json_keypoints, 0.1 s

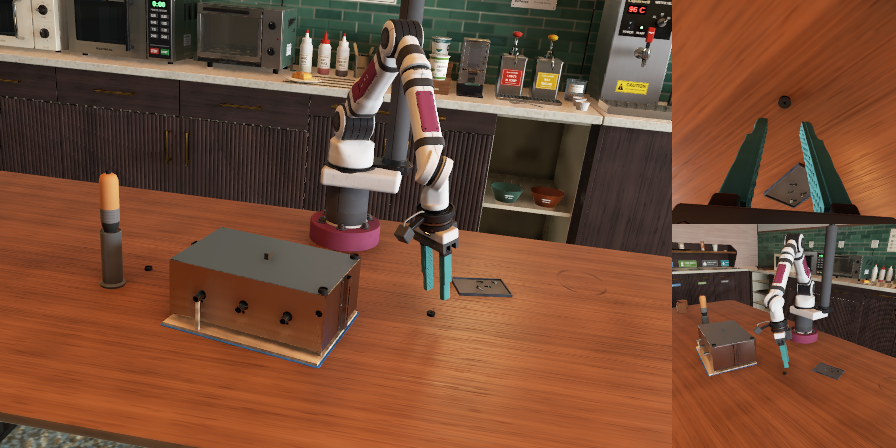R 335 225 816, -15 14 -98, -71 -71 0, 34. Camera 1500 181 1355, -93 -13 -35, -16 98 8
{"arm": {"points": [352.5, 208.3, 933.9, 353.9, 244.6, 816.3, 315.5, 206.3, 816.6]}}

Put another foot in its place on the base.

{"arm": {"points": [353.0, 208.1, 925.3, 354.2, 241.7, 807.5, 319.3, 206.9, 807.5]}}
